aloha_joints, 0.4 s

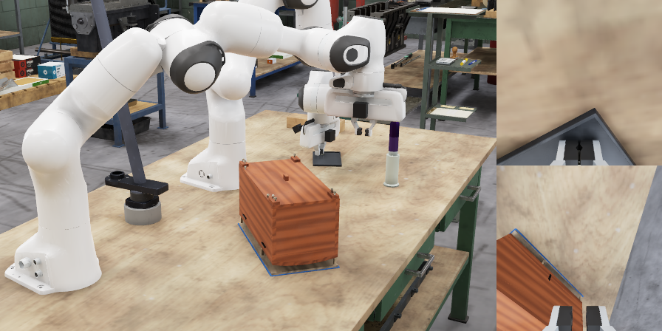R joints 32 46 29 65 -22 74 -37, 545 215 266, 0 0 -100, 99 10 0, 11. L joints -44 25 -18 148 41 11 -110, 201 748 16, 0 0 -100, 16 99 0, 2. Camera 1131 -1455 757, -46 83 -32, 88 48 -1
[-0.767, 0.433, -0.307, 2.582, 0.718, 0.188, -1.921, 0.03, 0.556, 0.799, 0.511, 1.132, -0.376, 1.298, -0.641, 0.14]

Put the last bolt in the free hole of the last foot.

[-0.762, 0.419, -0.315, 2.587, 0.707, 0.196, -1.923, 0.00, 0.555, 0.799, 0.511, 1.132, -0.376, 1.298, -0.641, 0.14]
